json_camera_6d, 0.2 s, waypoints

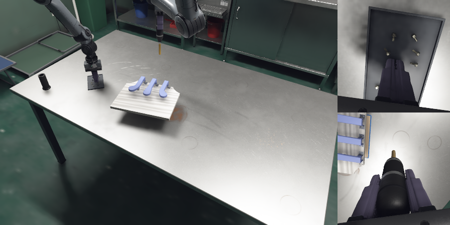R -45 -450 1264, -1 73 68, -6 -68 73, 36. L -449 -203 1519, 1 78 63, -98 14 -17, 2. Base. Camera 900, 1 -74 -68
{"right": {"position": [-0.045, -0.450, 1.264], "rotation": [-0.998, 0.030, -0.051, -0.058, -0.678, 0.733], "gripper": 0.036}, "left": {"position": [-0.449, -0.203, 1.519], "rotation": [0.218, 0.611, -0.761, -0.976, 0.141, -0.167], "gripper": 0.002}, "base": [0.000, 0.000, 0.000]}

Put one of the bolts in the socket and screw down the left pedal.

{"right": {"position": [-0.045, -0.451, 1.263], "rotation": [-0.998, 0.031, -0.051, -0.058, -0.678, 0.733], "gripper": 0.000}, "left": {"position": [-0.447, -0.221, 1.502], "rotation": [0.209, 0.611, -0.764, -0.978, 0.141, -0.155], "gripper": 0.000}, "base": [0.000, 0.000, 0.000]}
